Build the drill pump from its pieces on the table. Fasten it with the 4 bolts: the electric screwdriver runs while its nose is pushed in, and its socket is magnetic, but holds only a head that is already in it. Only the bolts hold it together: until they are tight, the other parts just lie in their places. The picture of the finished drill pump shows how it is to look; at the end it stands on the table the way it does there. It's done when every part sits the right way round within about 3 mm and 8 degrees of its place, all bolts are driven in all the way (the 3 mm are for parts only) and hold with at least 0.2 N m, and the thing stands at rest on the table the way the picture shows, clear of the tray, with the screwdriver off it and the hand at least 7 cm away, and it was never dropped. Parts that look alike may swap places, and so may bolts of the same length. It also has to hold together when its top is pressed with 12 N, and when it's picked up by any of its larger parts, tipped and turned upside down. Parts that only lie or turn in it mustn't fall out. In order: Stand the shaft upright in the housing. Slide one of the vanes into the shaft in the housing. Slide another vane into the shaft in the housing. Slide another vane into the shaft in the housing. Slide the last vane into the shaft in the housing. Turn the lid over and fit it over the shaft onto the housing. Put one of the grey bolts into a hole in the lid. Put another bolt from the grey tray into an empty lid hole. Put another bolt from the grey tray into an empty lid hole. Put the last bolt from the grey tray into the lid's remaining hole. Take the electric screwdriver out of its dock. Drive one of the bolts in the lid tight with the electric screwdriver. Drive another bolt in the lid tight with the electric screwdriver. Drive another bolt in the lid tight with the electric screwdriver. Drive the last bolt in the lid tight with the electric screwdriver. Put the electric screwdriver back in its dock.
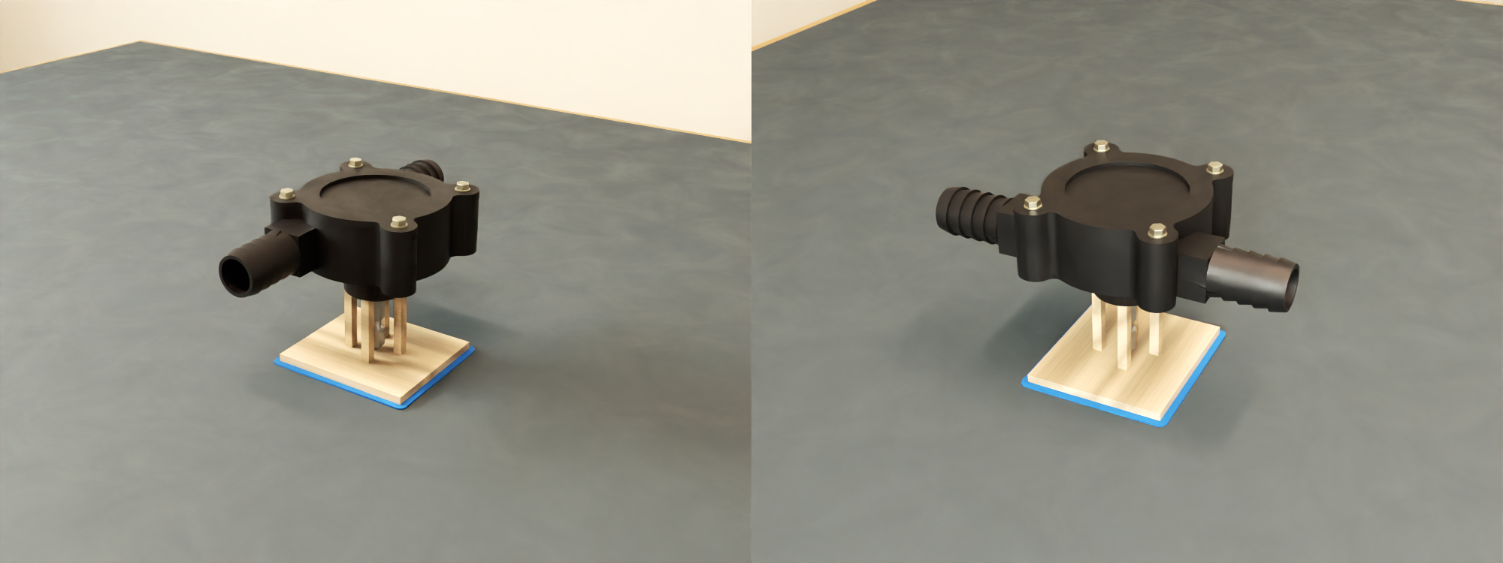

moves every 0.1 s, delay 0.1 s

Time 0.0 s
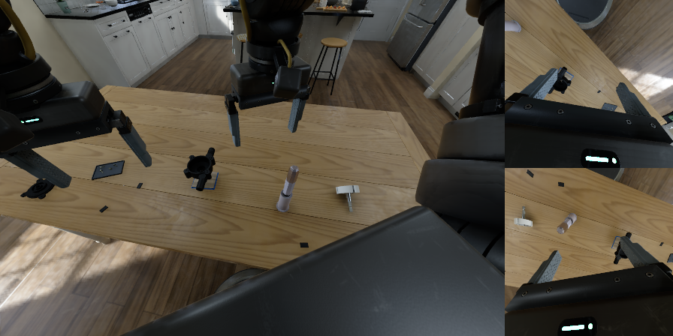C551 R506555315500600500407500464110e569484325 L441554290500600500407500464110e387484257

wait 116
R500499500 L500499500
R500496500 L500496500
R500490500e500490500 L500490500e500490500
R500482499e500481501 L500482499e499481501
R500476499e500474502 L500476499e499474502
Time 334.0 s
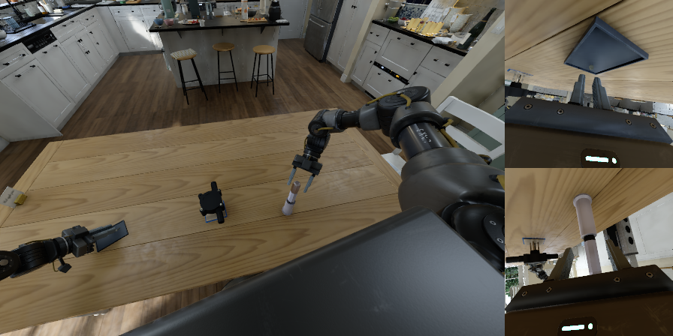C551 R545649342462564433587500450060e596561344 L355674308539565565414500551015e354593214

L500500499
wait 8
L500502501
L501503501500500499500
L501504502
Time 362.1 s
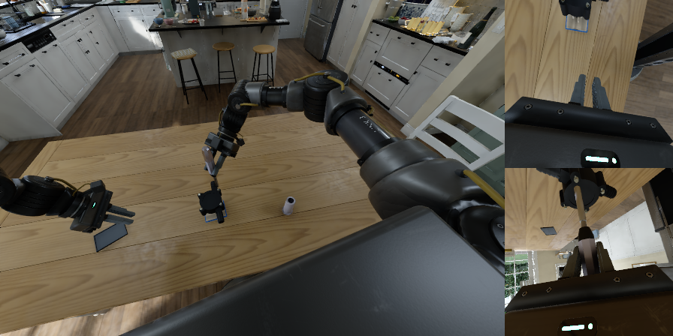C551 R461619339458564436584500446028e545554351 L402632301548587510521500402014e347556237

hold
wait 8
R501500499
R501503499499499501500
R501505499
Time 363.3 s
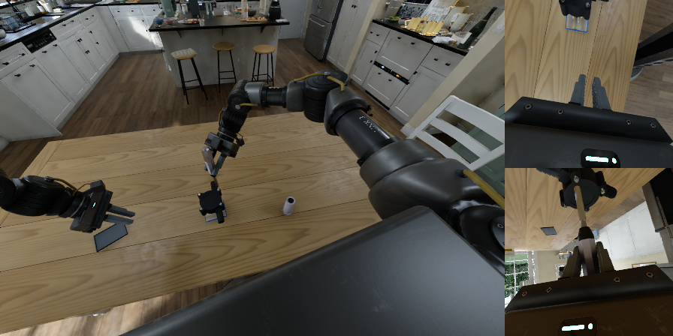C551 R461619339458564436584500446028e545554351 L402632301548587510521500402014e347556237

R501506500
R500505500
R500505500
R500505500
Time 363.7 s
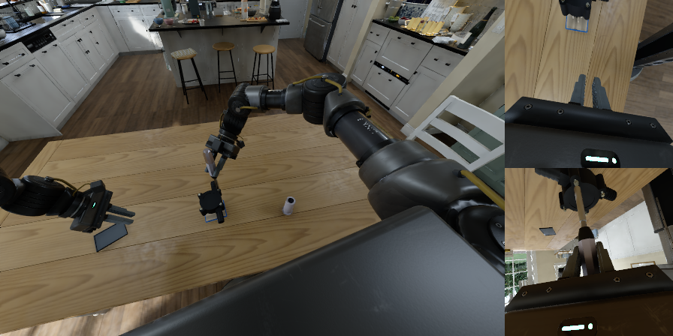C551 R462622339458563435584500446028e544555351 L402632301548587510521500402014e347556237

R501506500
R501506500
R500506500499500500500
R501507500
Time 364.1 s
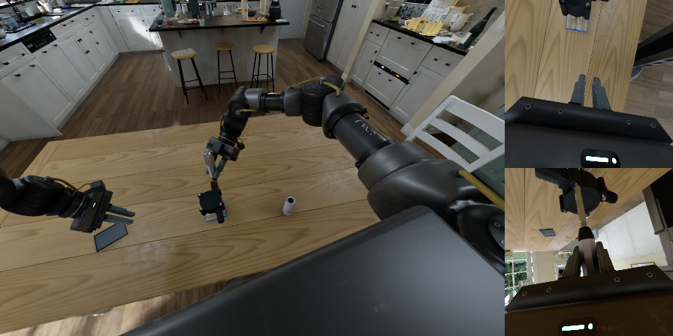C551 R462624339458563435585501447028e544557351 L402632301548587510521500402014e347556238

hold
hold
R500505500
hold
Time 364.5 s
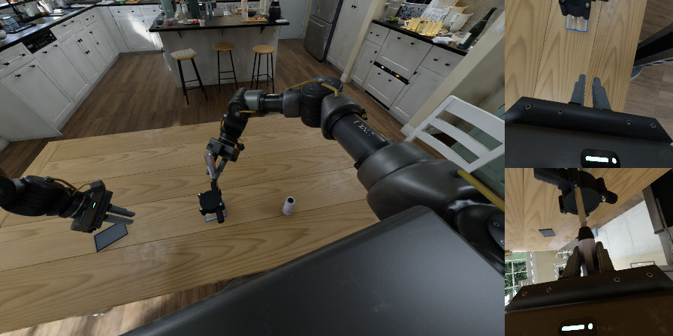C551 R462625339458562434585500447028e543557351 L402632301548587510521500402014e347556238

hold
hold
R501505501
hold
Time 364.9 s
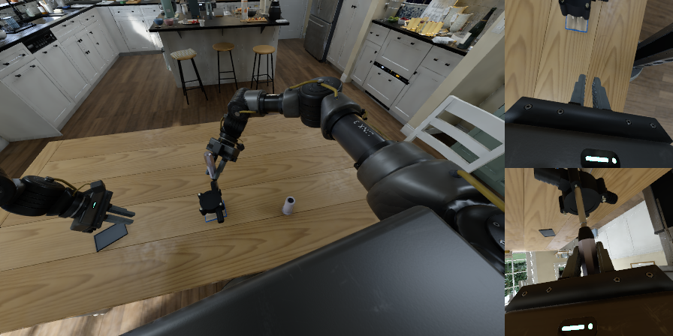C551 R461625339458563434585500447028e543557351 L402631301548587510521500402014e347556238

hold
R501504499
hold
hold
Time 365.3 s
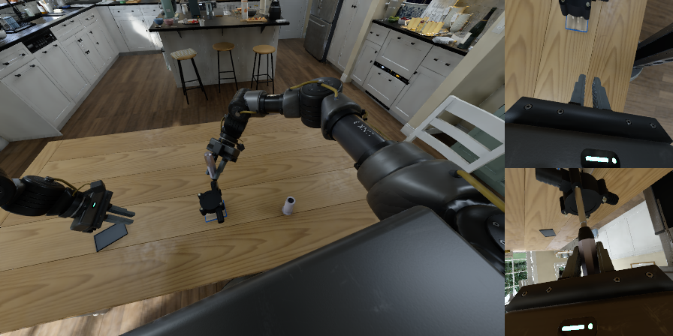C551 R461625339458563434584501446028e543558351 L402631301548587510521500402014e347556238

hold
hold
hold
R500504499500500499500
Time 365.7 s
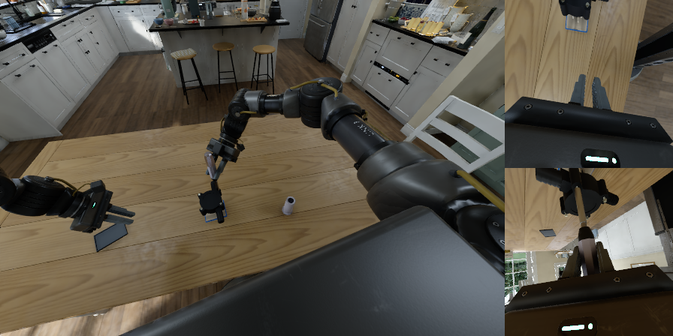C551 R461625339458563434584501447028e543558351 L402631301548587510521500402014e347556238

R499505499500500498500
hold
R500505500
hold
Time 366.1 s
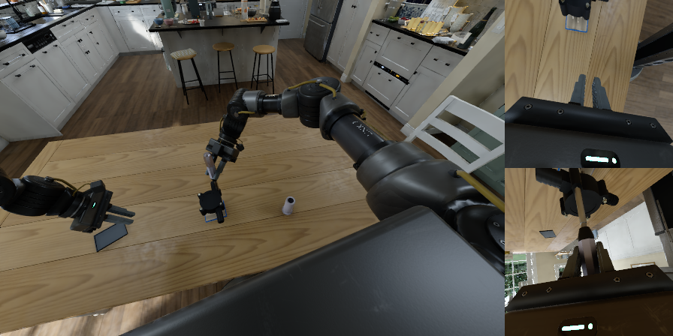C551 R461626339459564435585500447028e542558351 L402631301548587510521500402014e347556238

hold
R501505500
hold
R501505499
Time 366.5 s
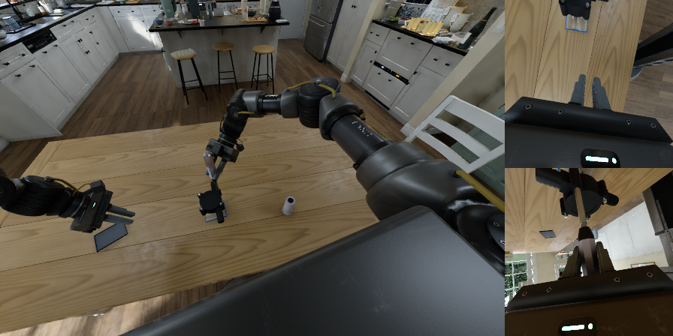C551 R461626339459563434585500447028e542558350 L402631301548587510521500402014e347556238

hold
R501506500
hold
hold
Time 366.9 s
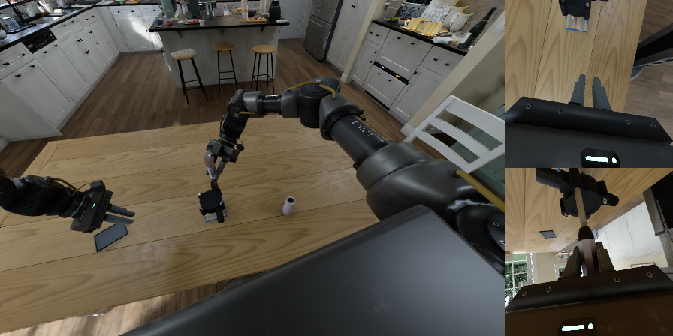C551 R461626339459563434585500447028e542558351 L402631301548587510521500402014e347556238

R500505499
hold
hold
R501505500
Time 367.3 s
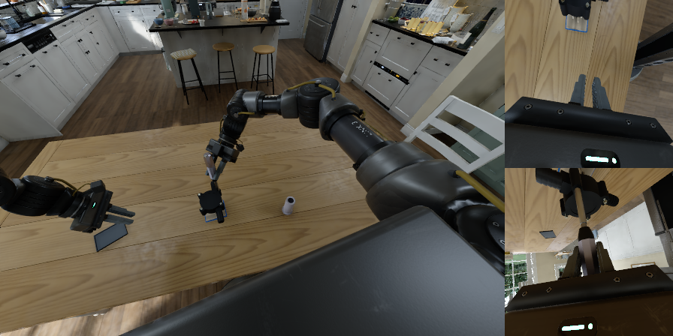C551 R461626339459563435585500447028e542558350 L402631301548587510521500402014e347556238

hold
R501506500
hold
hold
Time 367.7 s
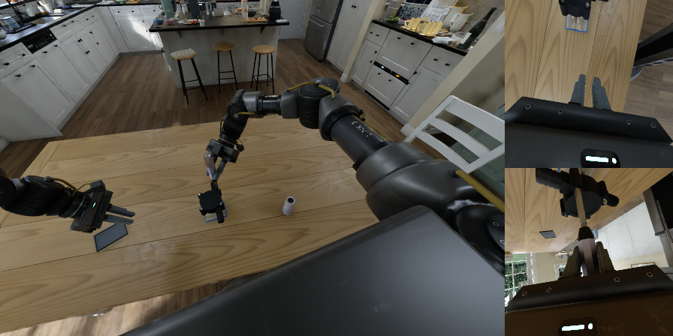C551 R461627339459563434585500447028e542558351 L402631301548587510521500402014e347556238

hold
hold
hold
hold
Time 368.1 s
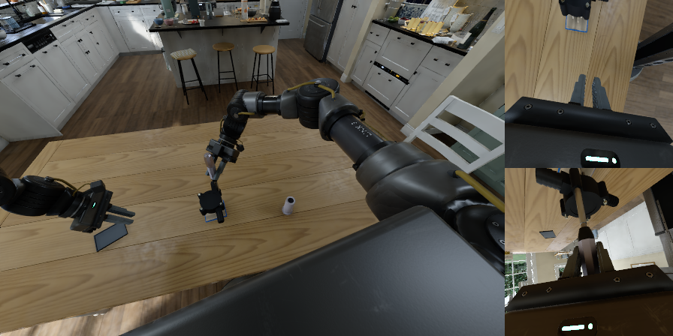C551 R461627339459563434585500447028e542558350 L402631301548587510521500402014e347556238

hold
R500506499
hold
hold
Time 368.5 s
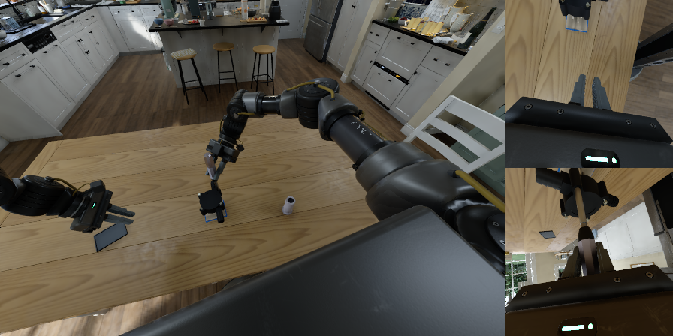C551 R461627339459563434585500447028e541558350 L402631301548587510521500402014e347556238

hold
hold
hold
hold
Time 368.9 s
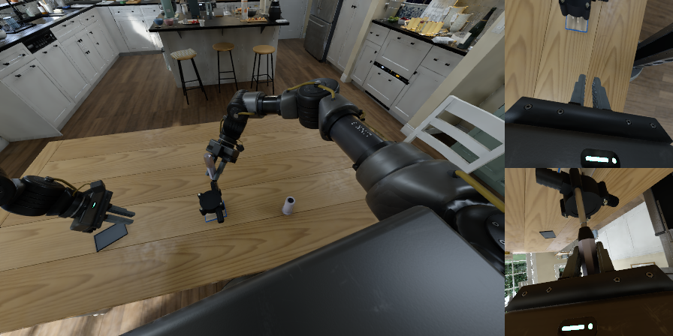C551 R461627339459563434585500447028e541558350 L402631301548587510521500402014e347556238

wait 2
R501505500
R500504499
R500501499
R500497499
R501492499
